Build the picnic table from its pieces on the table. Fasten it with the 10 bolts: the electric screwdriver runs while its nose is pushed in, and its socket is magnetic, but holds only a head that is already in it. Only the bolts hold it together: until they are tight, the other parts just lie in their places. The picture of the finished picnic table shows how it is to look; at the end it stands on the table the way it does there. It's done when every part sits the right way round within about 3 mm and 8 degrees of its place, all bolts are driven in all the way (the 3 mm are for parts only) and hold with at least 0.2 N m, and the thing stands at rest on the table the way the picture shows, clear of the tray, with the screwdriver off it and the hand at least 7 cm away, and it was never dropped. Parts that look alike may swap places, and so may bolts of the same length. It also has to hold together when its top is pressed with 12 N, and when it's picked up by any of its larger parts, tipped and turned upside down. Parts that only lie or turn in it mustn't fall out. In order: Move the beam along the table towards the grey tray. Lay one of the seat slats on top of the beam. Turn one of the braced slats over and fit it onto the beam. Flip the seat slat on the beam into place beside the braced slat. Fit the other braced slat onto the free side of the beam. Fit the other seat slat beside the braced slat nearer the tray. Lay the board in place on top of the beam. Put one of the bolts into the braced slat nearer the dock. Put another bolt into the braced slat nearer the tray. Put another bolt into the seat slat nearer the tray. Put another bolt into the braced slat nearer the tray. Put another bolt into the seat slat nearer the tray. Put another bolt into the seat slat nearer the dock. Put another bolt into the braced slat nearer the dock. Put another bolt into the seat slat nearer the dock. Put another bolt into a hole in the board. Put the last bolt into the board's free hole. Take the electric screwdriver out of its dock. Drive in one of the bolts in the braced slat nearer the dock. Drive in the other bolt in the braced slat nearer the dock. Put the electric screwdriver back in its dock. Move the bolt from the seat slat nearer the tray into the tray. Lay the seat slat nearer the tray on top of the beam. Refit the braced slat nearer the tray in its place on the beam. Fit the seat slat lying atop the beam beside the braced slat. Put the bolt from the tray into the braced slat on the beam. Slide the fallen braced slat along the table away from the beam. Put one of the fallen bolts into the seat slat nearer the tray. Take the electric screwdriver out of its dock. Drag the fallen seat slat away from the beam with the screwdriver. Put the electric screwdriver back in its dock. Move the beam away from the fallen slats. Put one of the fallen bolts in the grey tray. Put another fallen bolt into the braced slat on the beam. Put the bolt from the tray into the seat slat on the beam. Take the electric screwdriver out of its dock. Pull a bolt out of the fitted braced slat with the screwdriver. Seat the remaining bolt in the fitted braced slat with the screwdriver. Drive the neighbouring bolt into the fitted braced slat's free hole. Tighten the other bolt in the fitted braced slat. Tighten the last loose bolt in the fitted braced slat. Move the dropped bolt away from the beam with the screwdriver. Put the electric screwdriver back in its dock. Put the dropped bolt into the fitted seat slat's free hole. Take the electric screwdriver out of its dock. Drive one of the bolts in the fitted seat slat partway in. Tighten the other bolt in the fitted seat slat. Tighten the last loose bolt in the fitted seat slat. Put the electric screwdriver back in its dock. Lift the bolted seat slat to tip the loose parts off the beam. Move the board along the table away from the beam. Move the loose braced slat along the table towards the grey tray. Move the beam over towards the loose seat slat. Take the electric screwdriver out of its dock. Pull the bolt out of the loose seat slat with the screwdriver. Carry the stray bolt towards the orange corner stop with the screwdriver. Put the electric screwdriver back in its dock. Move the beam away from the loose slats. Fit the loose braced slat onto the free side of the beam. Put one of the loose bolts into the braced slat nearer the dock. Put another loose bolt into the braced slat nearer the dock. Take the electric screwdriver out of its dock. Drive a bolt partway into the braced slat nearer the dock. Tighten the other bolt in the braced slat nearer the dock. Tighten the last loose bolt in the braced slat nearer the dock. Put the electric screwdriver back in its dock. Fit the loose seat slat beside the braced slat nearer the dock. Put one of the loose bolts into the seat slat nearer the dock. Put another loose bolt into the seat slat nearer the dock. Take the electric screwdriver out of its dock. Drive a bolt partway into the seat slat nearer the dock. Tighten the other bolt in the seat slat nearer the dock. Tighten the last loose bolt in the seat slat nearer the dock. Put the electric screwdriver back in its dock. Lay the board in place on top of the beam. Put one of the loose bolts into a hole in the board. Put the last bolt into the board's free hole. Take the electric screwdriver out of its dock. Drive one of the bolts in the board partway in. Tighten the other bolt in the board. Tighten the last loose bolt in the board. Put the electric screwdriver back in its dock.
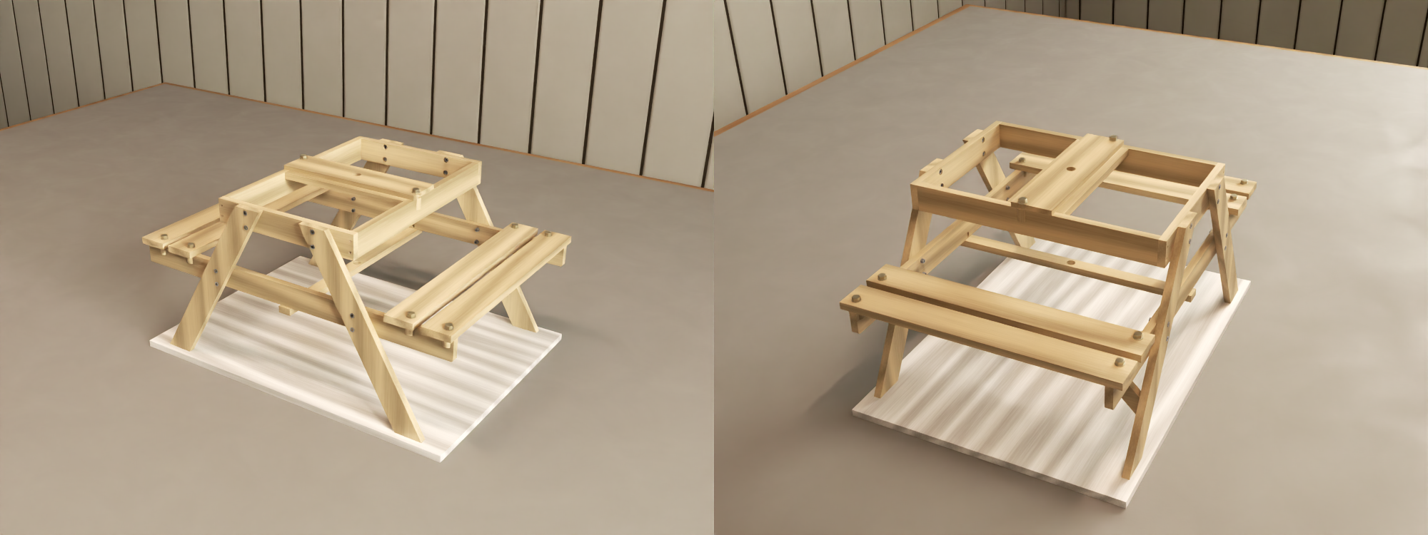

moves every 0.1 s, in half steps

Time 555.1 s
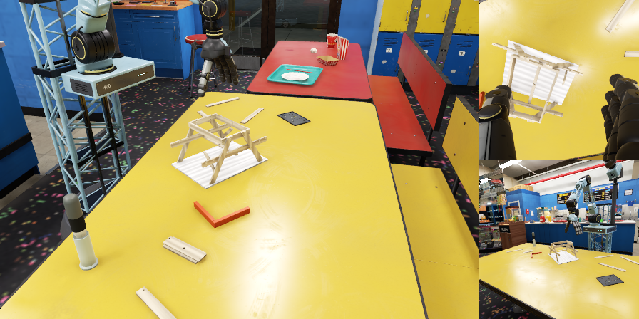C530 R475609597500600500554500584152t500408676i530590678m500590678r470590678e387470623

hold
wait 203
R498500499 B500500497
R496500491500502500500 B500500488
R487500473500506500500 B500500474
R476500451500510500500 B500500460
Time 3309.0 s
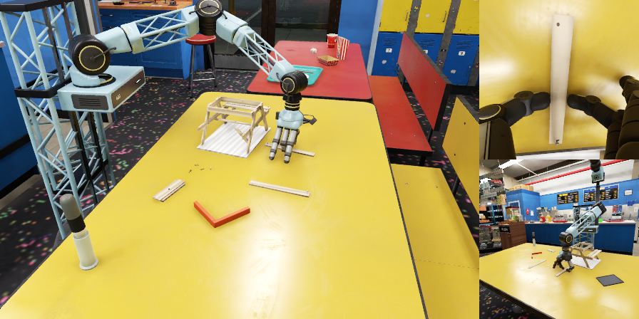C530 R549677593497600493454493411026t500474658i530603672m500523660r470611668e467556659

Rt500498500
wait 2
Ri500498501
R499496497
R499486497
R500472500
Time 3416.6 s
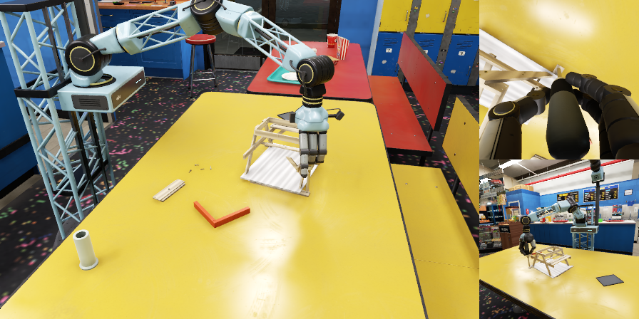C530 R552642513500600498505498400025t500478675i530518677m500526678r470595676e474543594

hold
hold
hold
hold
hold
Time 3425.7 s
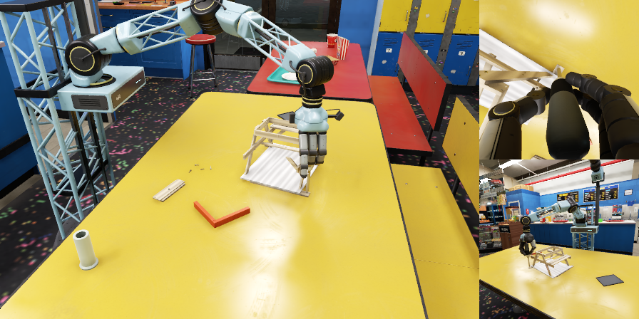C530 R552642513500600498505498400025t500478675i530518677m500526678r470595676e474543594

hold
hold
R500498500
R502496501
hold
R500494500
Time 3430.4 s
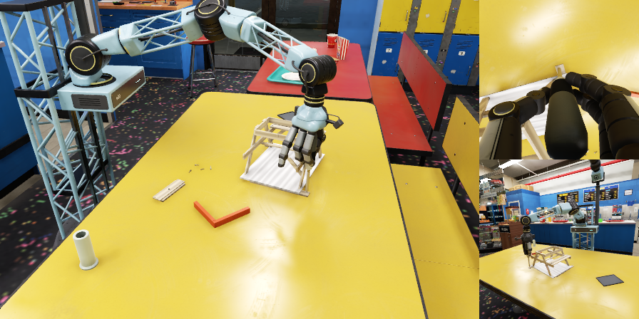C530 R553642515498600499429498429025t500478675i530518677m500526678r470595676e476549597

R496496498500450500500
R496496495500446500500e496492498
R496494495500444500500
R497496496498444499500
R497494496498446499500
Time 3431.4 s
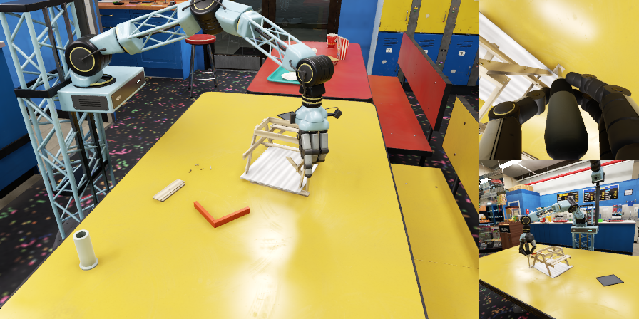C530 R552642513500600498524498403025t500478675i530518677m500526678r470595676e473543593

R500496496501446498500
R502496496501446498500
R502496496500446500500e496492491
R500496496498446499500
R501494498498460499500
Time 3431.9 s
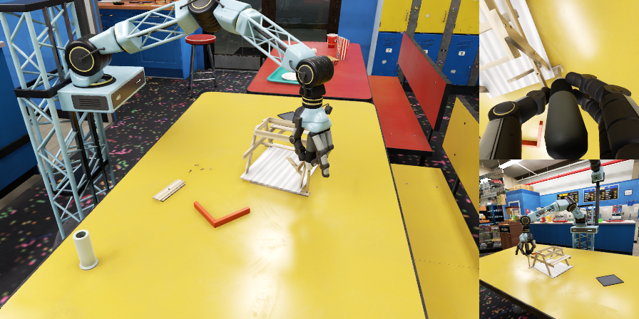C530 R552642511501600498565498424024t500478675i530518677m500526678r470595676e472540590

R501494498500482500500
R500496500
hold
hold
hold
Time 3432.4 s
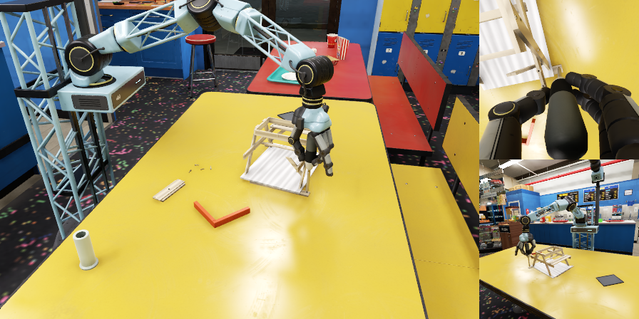C530 R552642511501600498574498433024t500478675i530518677m500526678r470595676e472539589

hold
hold
hold
hold
hold
hold
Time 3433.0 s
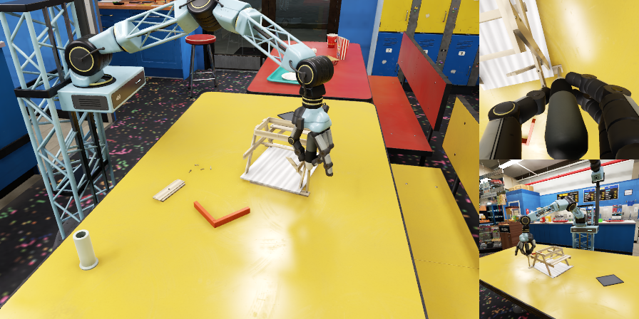C530 R552642511501600498574498433024t500478675i530518677m500526678r470595676e472539589

hold
hold
hold
hold
hold
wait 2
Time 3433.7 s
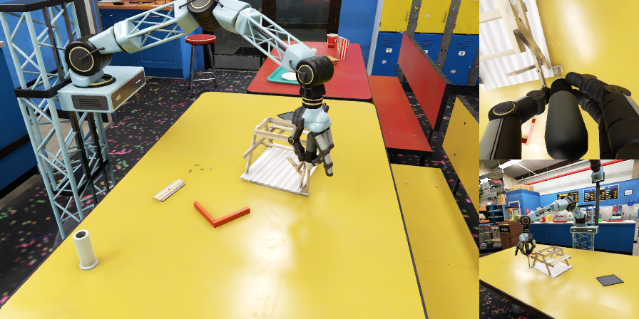C530 R552642511501600498574498433024t500478675i530518677m500526678r470595676e472539589

hold
Ri500482493
R500494500500484500500
R501494498500462500500
R502496496501448498500
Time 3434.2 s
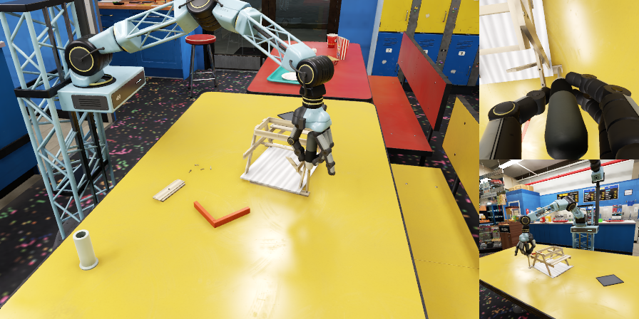C530 R553642511501600498582498443024t500478675i530518677m500526678r470595676e471538588

R504496497501444498500e495496484
R504496497500446500500
R504496500500446500500
R504496497500446500500i500481492
R502496496500446500500
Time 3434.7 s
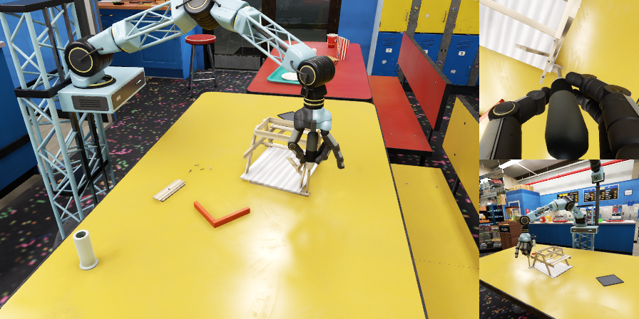C530 R554642510502600499600498492024t500478675i530518677m500526678r470595676e470537584

R503496499500446500500m500478492
R504494500501446498500
R504494500501446498500e498498487
R504496502500446500500
R503498504500446500500
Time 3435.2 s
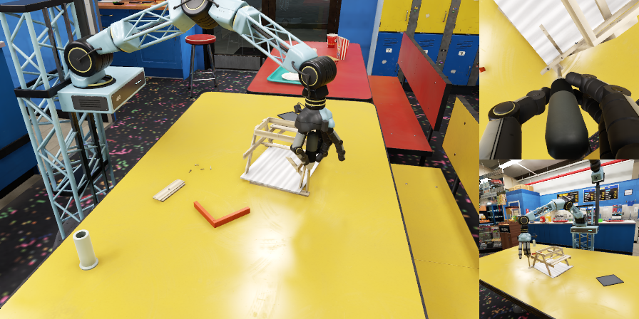C530 R555642510503600501593497538024t500478675i530518677m500526678r470595676e468536580

R504496502500446500500
R503494499500446500500
R504496502502446501500
R501496503502462501500
hold
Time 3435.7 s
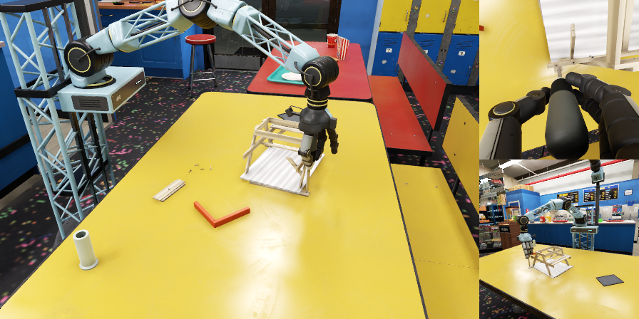C530 R556642511502600502563497578024t500478675i530518677m500526678r470595676e467536576

hold
R500494500500500500500
R500496500
hold
hold
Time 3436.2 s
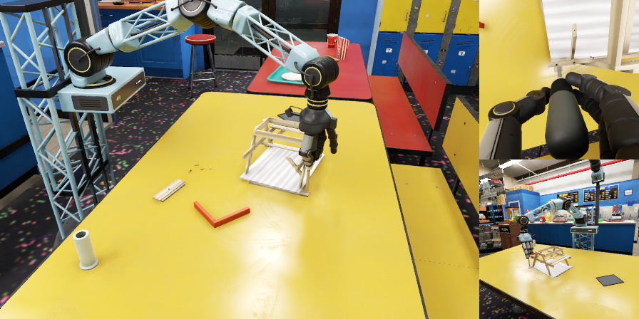C530 R556642511502600502560497580024t500478675i530518677m500526678r470595676e467536576

hold
hold
hold
hold
hold
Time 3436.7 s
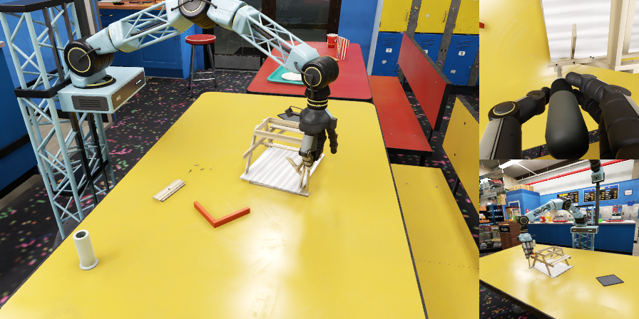C530 R556642511502600502561497580024t500478675i530518677m500526678r470595676e467536576

hold
hold
hold
hold
hold
hold
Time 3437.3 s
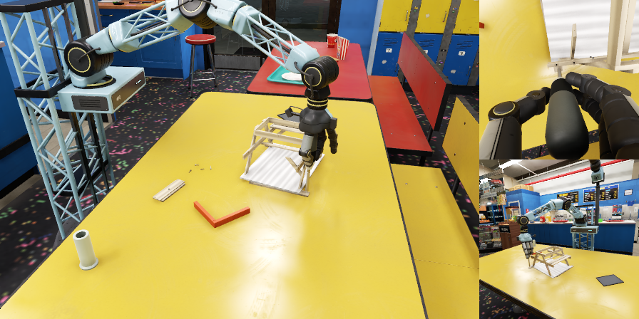C530 R556642511502600502561497580024t500478675i530518677m500526678r470595676e467536576

hold
hold
R500494500500504500500
R498494499500522500500
R496496498500544500500e506500514
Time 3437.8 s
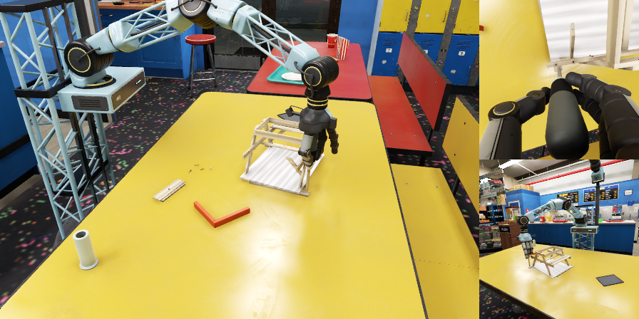C530 R556642511502600502566498575024t500478675i530518677m500526678r470595676e467536576

R495496497500554500500
R496496500500554500500
R496494500500554500500
R496494500500554500500
R496494500500554500500e507504517
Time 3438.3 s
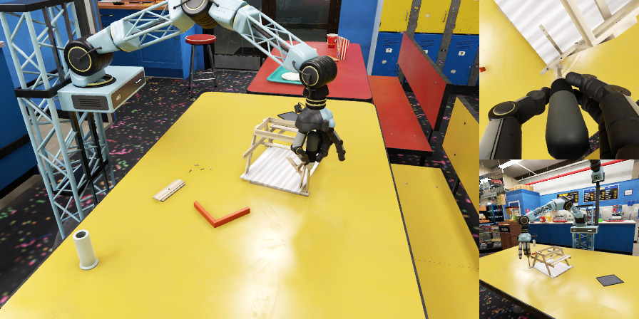C530 R555642510502600500594498533024t500478675i530518677m500526678r470595676e469536580

R496496500501554498500
R496496503500554500500
R493496501500554500500
R495496502500554500500
R496496503500554500500e507508517
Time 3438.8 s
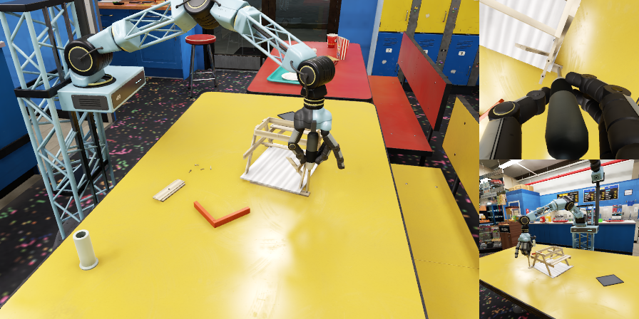C530 R554642510503600499599497487024t500478675i530518677m500526678r470595676e470537584

R496496503500554500500
R496496503500554500500
R495494504501554498500
R495496504501554498500
R496496503500554500500e507512517
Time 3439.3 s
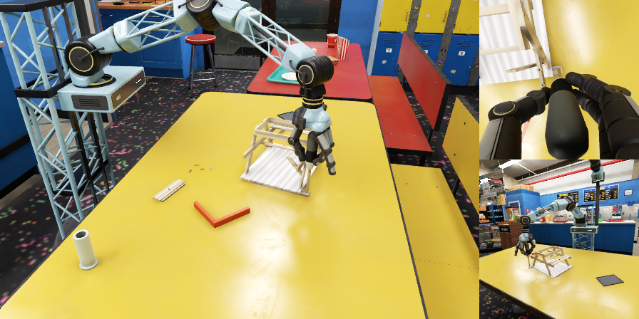C530 R553642511502600498577497436024t500478675i530518677m500526678r470595676e471538589

R498496504500554500500
R500496504500554500500
R498494504500554500500
R498496504500554500500
R499496506500554500500
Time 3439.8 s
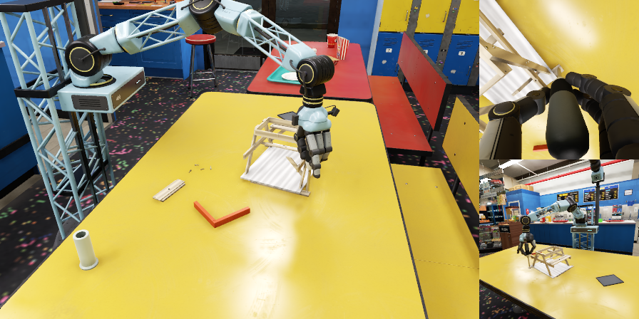C530 R552642512500600498535498406024t500478675i530518677m500526678r470595676e473542592

R500496504500554500500e506514514
R500496504500554500500
R500498504501554498500
R498496504501554498500
R500496504500554500500
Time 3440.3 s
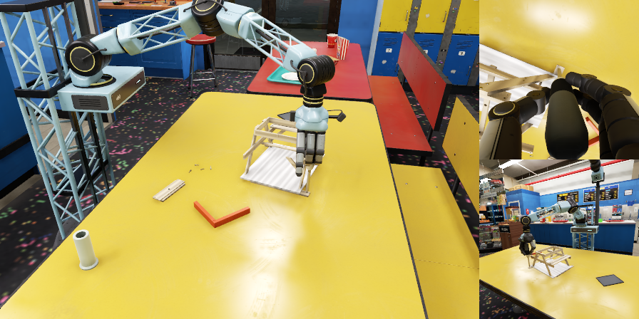C530 R552642513499600498484498401024t500478675i530518677m500526678r470595676e474545595

R503496504500554500500e506518510
R503496504500554500500
R502496505500554500500
R503496504500554500500
R503496504500550500500
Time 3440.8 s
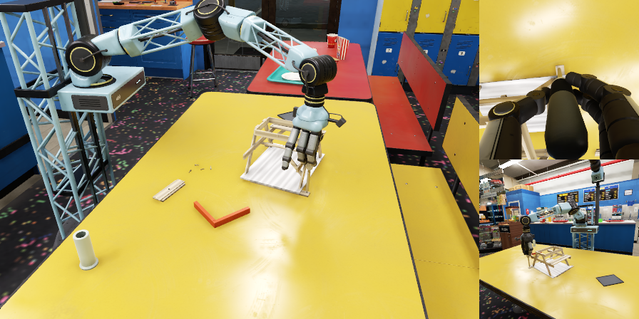C530 R553642514498600499437498422024t500478675i530518677m500526678r470595676e475549596

R502496501498532499500
hold
hold
hold
hold
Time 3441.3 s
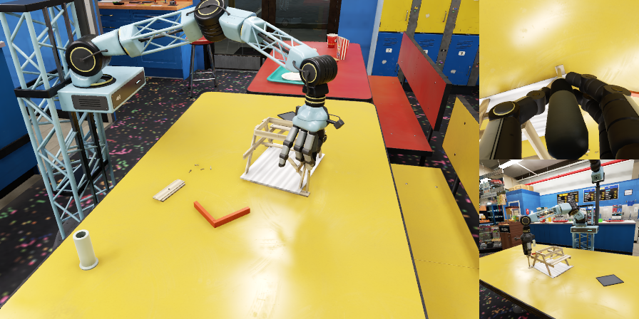C530 R553642514498600498427497432024t500478675i530518677m500526678r470595676e476549597

hold
hold
hold
hold
hold
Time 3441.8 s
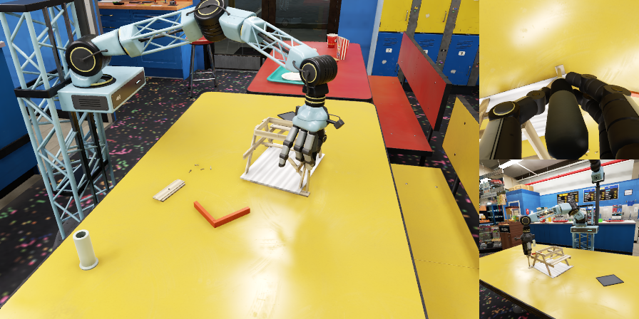C530 R553642514498600498427497432024t500478675i530518677m500526678r470595676e476549597

hold
hold
hold
hold
hold
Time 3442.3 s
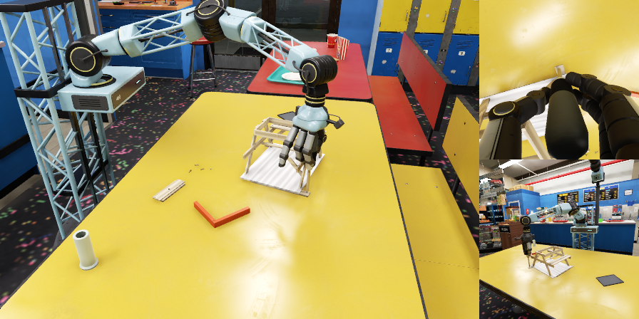C530 R553642514498600498427497432024t500478675i530518677m500526678r470595676e476549597

hold
hold
hold
hold
hold
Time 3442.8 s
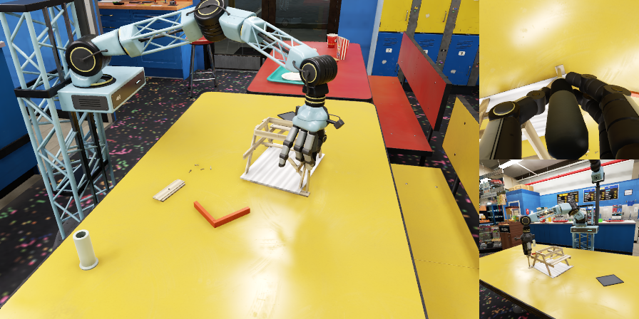C530 R553642514498600498427497432024t500478675i530518677m500526678r470595676e476549597

hold
hold
hold
hold
hold
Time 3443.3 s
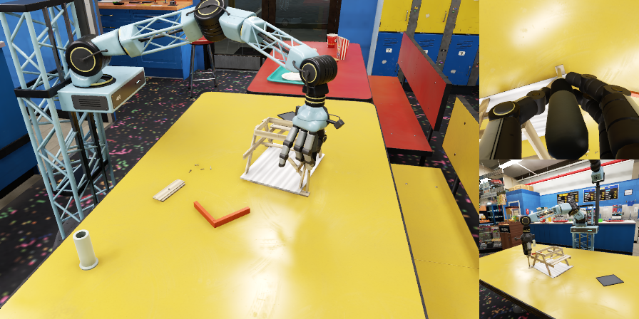C530 R553642514498600498427497432024t500478675i530518677m500526678r470595676e476549597

hold
hold
hold
hold
hold
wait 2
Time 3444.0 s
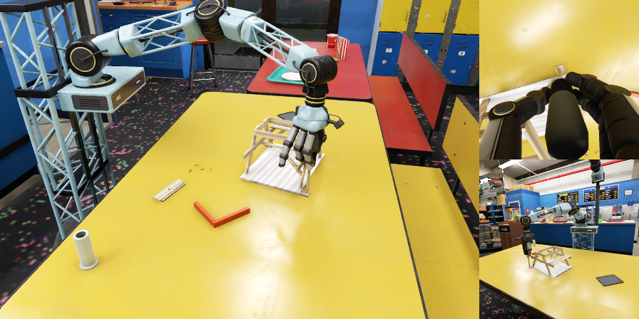C530 R553642514498600498427497432024t500478675i530518677m500526678r470595676e476549597

hold
hold
hold
hold
hold
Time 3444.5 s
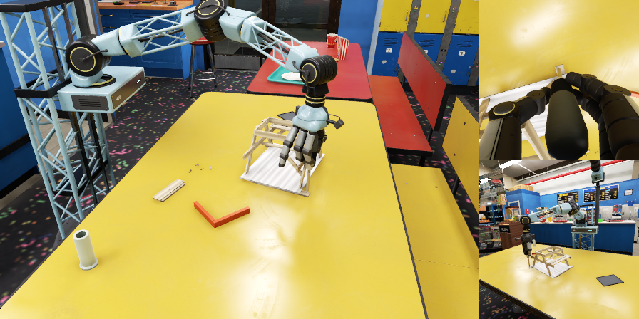C530 R553642514498600498427497432024t500478675i530518677m500526678r470595676e476549597

hold
hold
hold
hold
hold
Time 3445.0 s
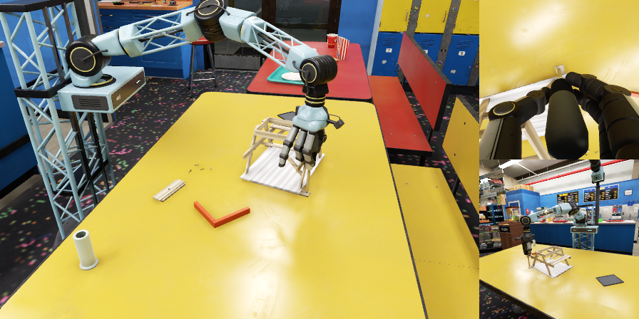C530 R553642514498600498427497432024t500478675i530518677m500526678r470595676e476549597

hold
hold
hold
hold
hold
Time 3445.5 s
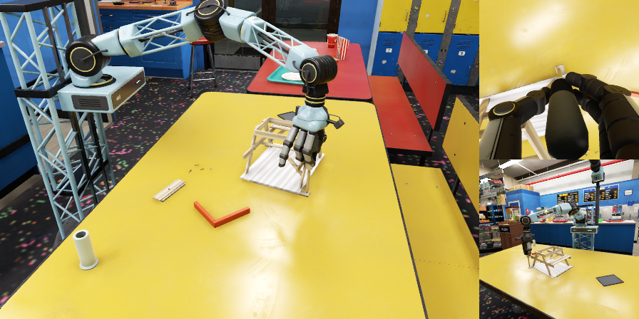C530 R553642514498600498427497432024t500478675i530518677m500526678r470595676e476549597

R498496499500486500500
R496494498500454500500
R495494497500430500500e496486498
R495494497500422500500
R496496495500422500500
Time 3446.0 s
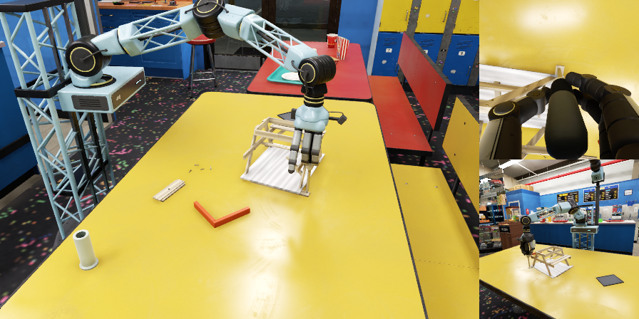C530 R553642514498600498464498407024t500478675i530518677m500526678r470595676e475547596

R495496493500422500500
R497496494500422500500e496484491
R498494495500422500500
R500496496500422500500
R501496494501422498500
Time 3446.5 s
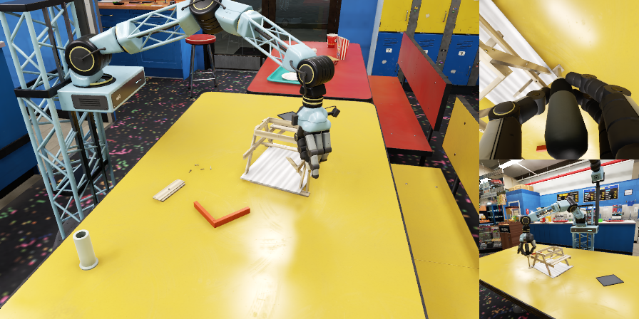C530 R552642512500600498543498410024t500478675i530518677m500526678r470595676e473542592

R503494495501422498500e492486485
R500494496500422500500
R502496496498422499500
R505496496501422498500
R504494497500422500500
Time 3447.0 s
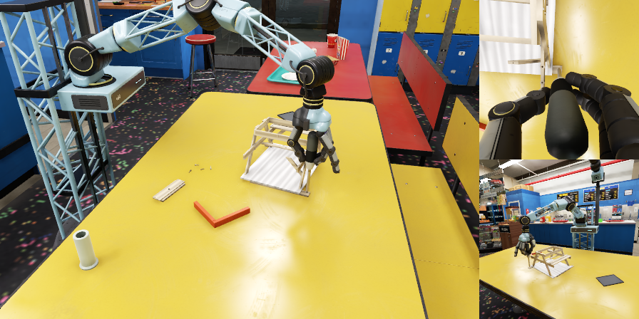C530 R553642511502600499593498463024t500478675i530518677m500526678r470595676e471538587

R505494496500422500500
R504496500500422500500e494496481
R504496497500424500500
R506496501500422500500
R506494501501422498500
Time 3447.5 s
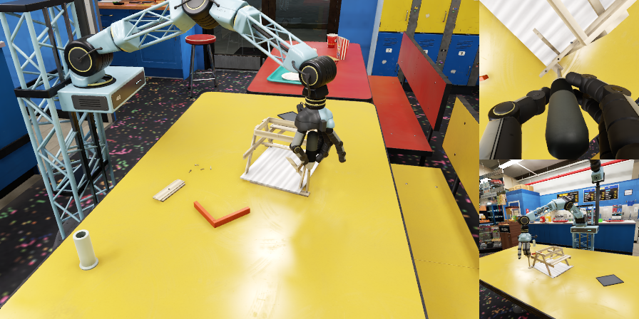C530 R555642511502600500594498535024t500478675i530518677m500526678r470595676e469537581

R503496499503452499500
R497494501502514501500
R495496502500562500500e508506523
R495494502500578500500
R495496502500580500500
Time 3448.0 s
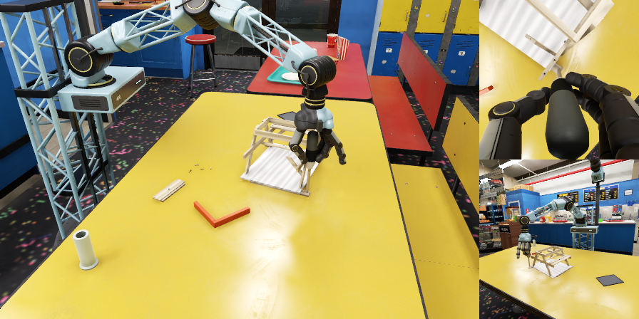C530 R554642511502600500599498513024t500478675i530518677m500526678r470595676e469537583

R494496499500578500500
R494496503500578500500
R494496503500578500500e509510525
R494496503500578500500
R495496504500578500500
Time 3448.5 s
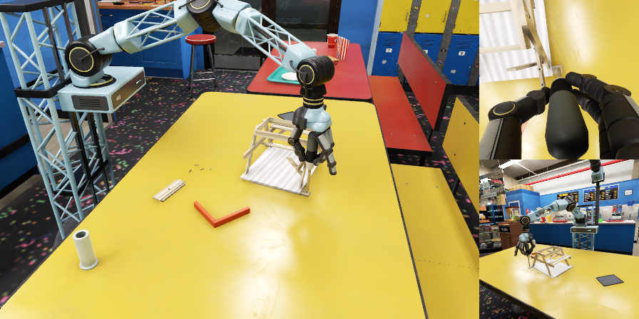C530 R553642511501600498577498436024t500478675i530518677m500526678r470595676e471539589

R497496505501578498500
R497496505501578498500e509516521
R499496506500578500500
R499496506500578500500
R500496504500578500500
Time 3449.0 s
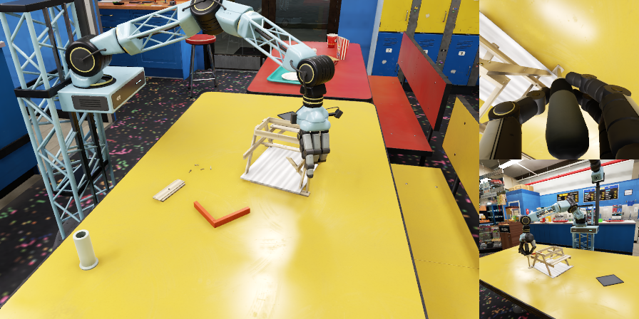C530 R552641513500600498513498401024t500478675i530518677m500526678r470595676e473543594

R500496504500578500500
R502498508500578500500e509518514
R502496505500578500500
R502494505498578499500
R503496504498578499500
